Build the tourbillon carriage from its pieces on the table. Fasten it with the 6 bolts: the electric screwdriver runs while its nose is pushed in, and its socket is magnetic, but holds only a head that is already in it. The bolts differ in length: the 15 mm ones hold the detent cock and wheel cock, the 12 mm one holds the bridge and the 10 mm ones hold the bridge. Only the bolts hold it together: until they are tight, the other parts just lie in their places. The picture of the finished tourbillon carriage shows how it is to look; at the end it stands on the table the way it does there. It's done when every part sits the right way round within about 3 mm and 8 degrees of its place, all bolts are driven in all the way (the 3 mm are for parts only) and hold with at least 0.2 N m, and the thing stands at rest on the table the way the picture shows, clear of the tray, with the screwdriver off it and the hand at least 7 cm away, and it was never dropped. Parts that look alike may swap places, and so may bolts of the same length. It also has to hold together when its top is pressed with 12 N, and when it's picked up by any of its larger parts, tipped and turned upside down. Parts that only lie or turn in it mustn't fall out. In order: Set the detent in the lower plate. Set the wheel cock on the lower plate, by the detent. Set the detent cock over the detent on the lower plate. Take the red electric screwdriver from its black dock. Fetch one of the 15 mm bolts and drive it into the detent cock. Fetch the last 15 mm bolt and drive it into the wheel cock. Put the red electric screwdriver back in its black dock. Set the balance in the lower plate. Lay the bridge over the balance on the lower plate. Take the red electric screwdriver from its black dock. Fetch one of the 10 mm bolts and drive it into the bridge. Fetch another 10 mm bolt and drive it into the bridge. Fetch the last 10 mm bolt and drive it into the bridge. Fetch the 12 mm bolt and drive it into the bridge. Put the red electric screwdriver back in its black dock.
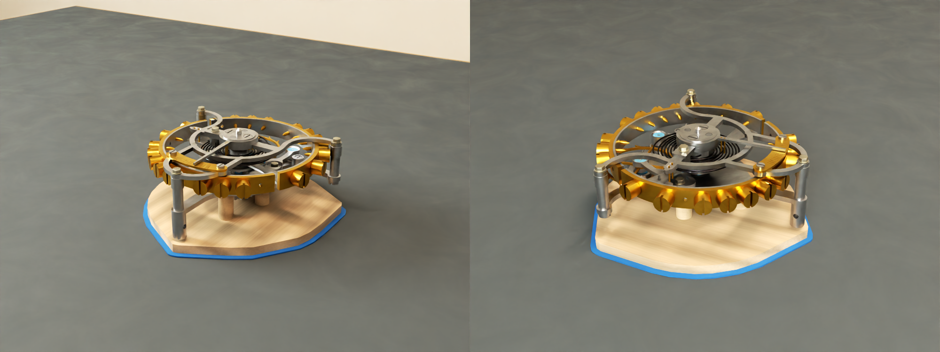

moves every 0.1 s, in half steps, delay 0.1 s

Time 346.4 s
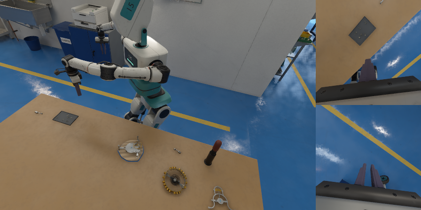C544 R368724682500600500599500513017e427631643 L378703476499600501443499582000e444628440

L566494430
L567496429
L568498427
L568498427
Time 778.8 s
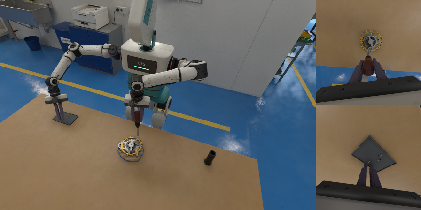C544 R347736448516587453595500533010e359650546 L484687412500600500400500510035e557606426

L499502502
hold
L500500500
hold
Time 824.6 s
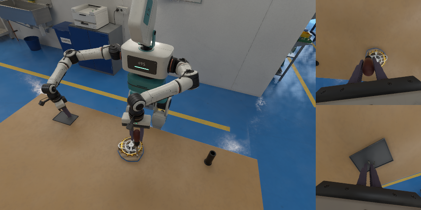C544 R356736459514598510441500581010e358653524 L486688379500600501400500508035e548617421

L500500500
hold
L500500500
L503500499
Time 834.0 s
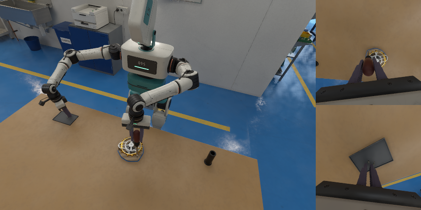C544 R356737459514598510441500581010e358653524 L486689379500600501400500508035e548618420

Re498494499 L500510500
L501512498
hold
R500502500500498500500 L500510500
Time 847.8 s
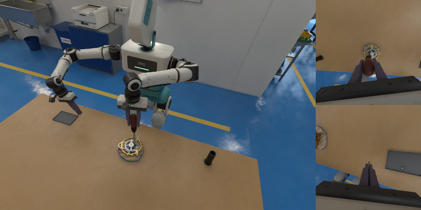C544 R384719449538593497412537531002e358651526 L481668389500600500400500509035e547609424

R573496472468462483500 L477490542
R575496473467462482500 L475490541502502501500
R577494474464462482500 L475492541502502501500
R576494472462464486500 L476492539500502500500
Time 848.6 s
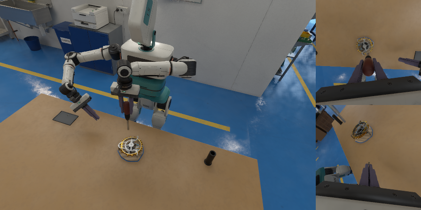C544 R418717437564574480427551456002e359657523 L470665407500600500401500512035e543604427

R574494471457470490500 L478494536
R574494471454472491500 L479496534502502501500
R573492472453474492500e510526487 L481496531502502501500e488488509
R572492474452476494500 L485496528500502500500
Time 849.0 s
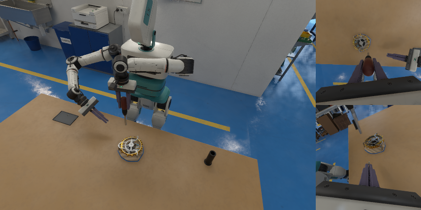C544 R437715429576559472446533423002e362665519 L465664416499600501401499514035e539602428

R571494476452478494500 L487498525
R571494476454480495500 L488500523
R567494475458484495500 L487502520
R559494477467490496500 L490504517500502500500
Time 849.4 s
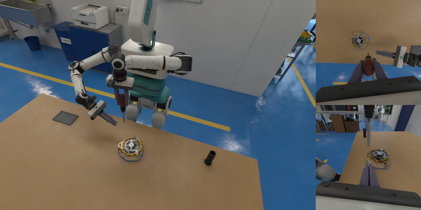C544 R452714424582545466460505409002e366674515 L462665421500600501401500514035e537601430

R547496482478494498500 L493506512
R535496489487496499500 L498508508
R518498494 L500508504
L500506500
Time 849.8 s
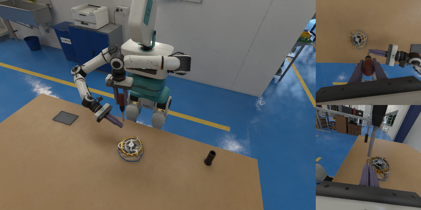C544 R460713421584540464463494407002e369678512 L461666423500600501401500515035e536601430

R500500500 L500504500
L500502500
L500500500
L500500500
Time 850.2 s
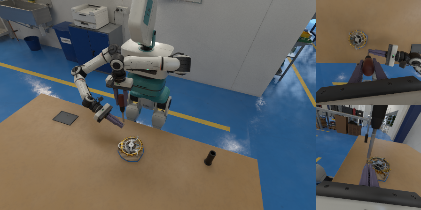C544 R460713421584540464462495407002e369678512 L461668423500600501401500515035e536602429

hold
hold
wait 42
L500500500
L499504497
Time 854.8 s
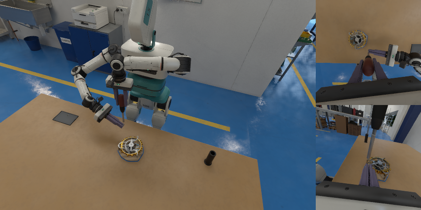C544 R460713421584540464462495407002e369678512 L461668423500600501401500515035e536602429

L499508494500502500500
L497510493
L499510494500502500500
L500508496500504500500
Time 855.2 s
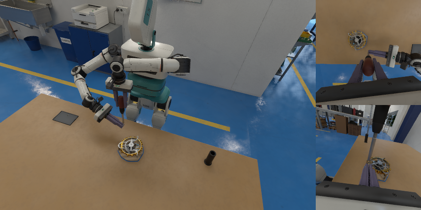C544 R460713421584540464462495407002e369678512 L461670422500600501401500516035e536603428

L500506496
L501506498500502500500
L500504500
L502502501
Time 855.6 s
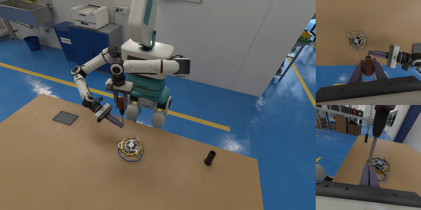C544 R460713421584540464462495407002e369678512 L461672421500600501402500518035e536604428

L502502501
hold
R500498500 L499500502
hold
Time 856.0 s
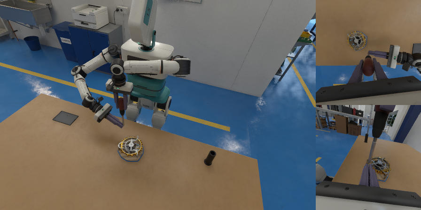C544 R460713421584540464463495407002e369678512 L461672421500600501402500518035e536604428

L497498501500496500500
L498498499500494500500
L501500498500496500500
L503500499500502500500
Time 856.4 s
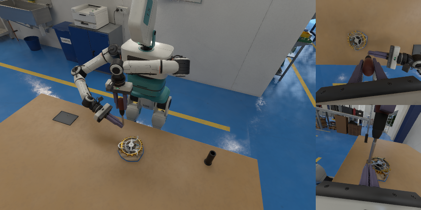C544 R460713421584540464462495407002e369678512 L461673421500600501401500515035e535604428

L503500499500508500500
L502500501500512500500
L499500502500510500500
L499500502500500500500
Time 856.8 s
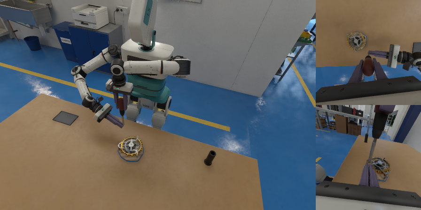C544 R460713421584540464462495407002e369678512 L461673421500600501402500522035e536605427

L500500500500492500500
L500500500
hold
hold
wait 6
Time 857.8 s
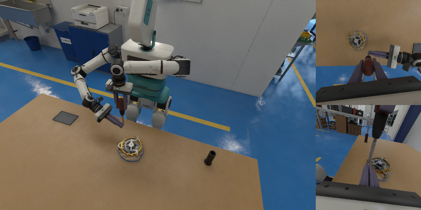C544 R460713421584540464463495407002e369678512 L461673421500600501402500519035e536604428

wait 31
R500500500500500500514
R500500500500500500510
hold
hold
hold
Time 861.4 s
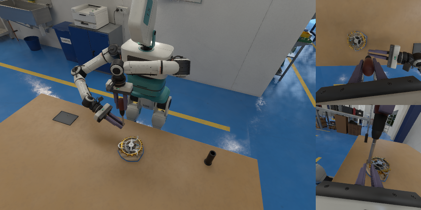C544 R460713421584540464463495407016e369678512 L461673421500600501402500519035e536604427

R486496508499500502500
R464490516498500503500
R440490524495498511500
R421496529493496524500
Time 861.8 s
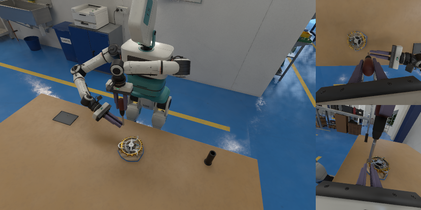C544 R455712423583542463463493408012e366674517 L461673421500600501402500519035e536605427

R407504532490494536500 L498498485
R401512535487490544500 L495498462
R396516535488488547500 L491500438
R395518534492486547503 L488504420
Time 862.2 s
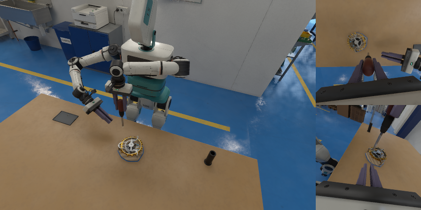C544 R437713430573558463470477407012e361666525 L460673417500600501402499519035e535606427

R396518532492484547500 L486510416
R396520532492484547500 L488520420
R395518537495482546500 L491532438
R394516538499482547497 L494540461
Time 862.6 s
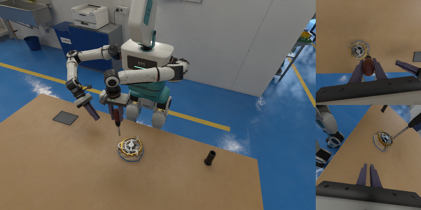C544 R410718438549580465495463407015e358656535 L457677398500600502402500519035e526614426

R394516538501480545500 L496536479
R394514538502478546500 L498524492
R394514538505478545500 L500514500
R395512537506478544500 L501508503
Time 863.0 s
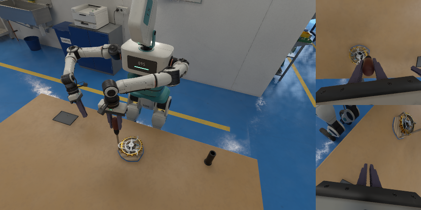C544 R387721447523593472523466409010e358651540 L457684394500600501402500519035e525617425

R393514537508478545500 L500504500
R394514536509478543500 L500502500
R399518534511478540500 L500502500
R407524532513480536500
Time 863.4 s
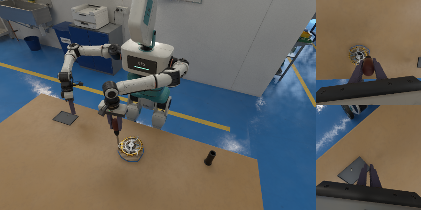C544 R363724455497598479547483413010e358649543 L457685394500600501402499519035e525618424

R425532527512484531500
R446540519508490521500
R472538511504494512500
R491528504
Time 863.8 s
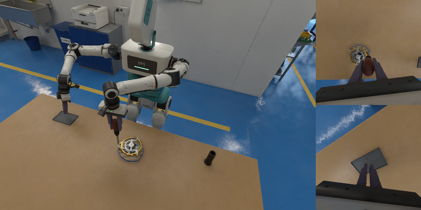C544 R348732460480597485558500418010e358651543 L457686394500600501402500519035e525618424

R500520500500500500500
R500512500
R499508502
R499506502
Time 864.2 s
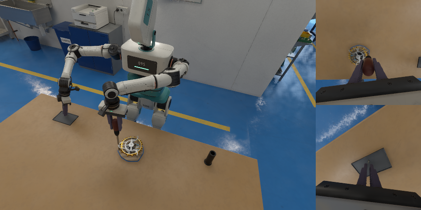C544 R348735460479597485558500419010e358651543 L457686394500600501402500519035e525618424

R500504500e499494497
hold
hold
hold
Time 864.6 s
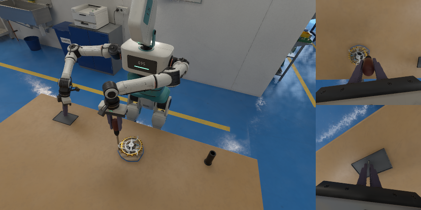C544 R348736460479597485558500419010e358651542 L457685394500600501402500519035e525617424

hold
hold
hold
hold
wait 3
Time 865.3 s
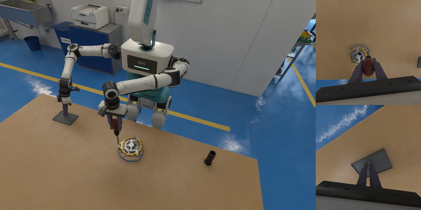C544 R348736460479597485558500419010e358651542 L457686394500600501402500519035e525617424

hold
hold
hold
hold
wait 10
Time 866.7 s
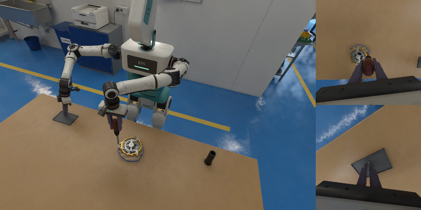C544 R348736460479597485558500419010e358651542 L457686394500600501402500519035e525617424

hold
hold
hold
hold
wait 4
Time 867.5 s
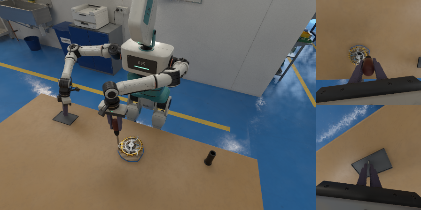C544 R348736460479597485558500419010e358651542 L457686394500600501402500519035e525617424

hold
hold
hold
hold
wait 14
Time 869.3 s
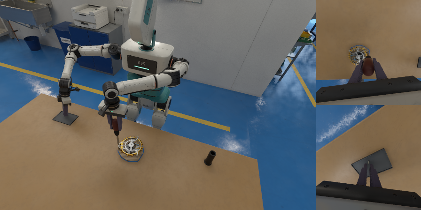C544 R348736460479597485558500419010e358651542 L457686394500600501402500519035e525617424

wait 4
L500500500
L500504500
L500506500
hold
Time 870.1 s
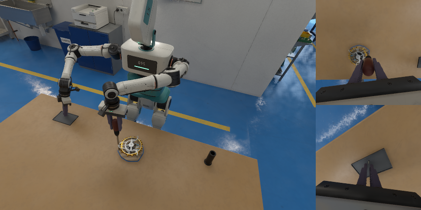C544 R348736460479597485558500419010e358651542 L457686394500600501402500519035e525618424

L499500502
L501500503
hold
L500498500
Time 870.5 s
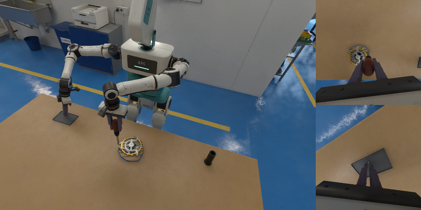C544 R348736460479597485558500419010e358651542 L457687394500600501402500519035e525618424

L498498499
L498500499
hold
hold
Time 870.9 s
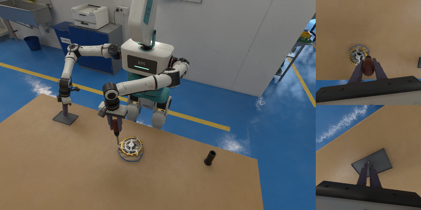C544 R348736460479597485558500419010e358651542 L457687394500600501402500519035e525618424

L502500501
hold
L500500500
L499500502
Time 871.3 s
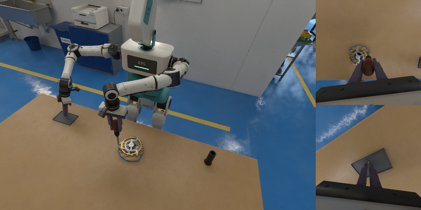C544 R348736460479597485558500419010e358651542 L457688394500600501402499519035e526618424

L499502502
hold
L497500501
L498500499
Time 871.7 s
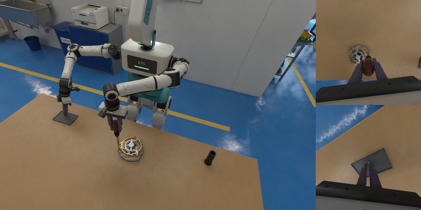C544 R348736460479597485558500419010e358651542 L457688394500600501402500519035e525619424

hold
L503500499
hold
L502500501
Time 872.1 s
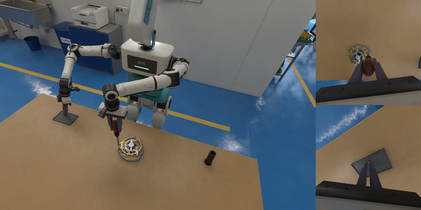C544 R348736460479597485558500419010e358651542 L457688394500600501402499519035e526619424

L499500502
hold
L497500501
L500502500
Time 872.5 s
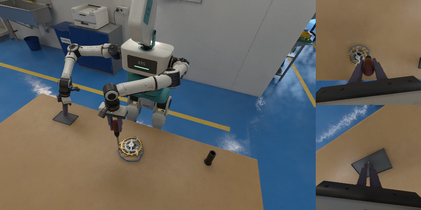C544 R348736460479597485558500419010e358651542 L457688394500600500402500519035e525619424

hold
hold
hold
hold
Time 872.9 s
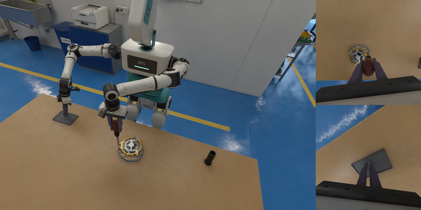C544 R348736460479597485558500419010e358651542 L457688394500600500402500519035e525619424

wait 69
L500504500
L500508500
hold
L500508500
L500508500
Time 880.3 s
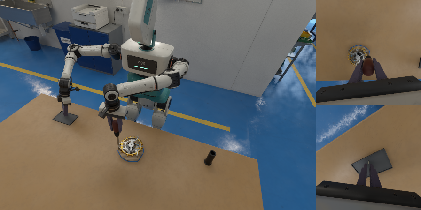C544 R348736460479597485558500419010e358651542 L457689394500600500402500519035e526619424

L500508500
hold
hold
L500508500
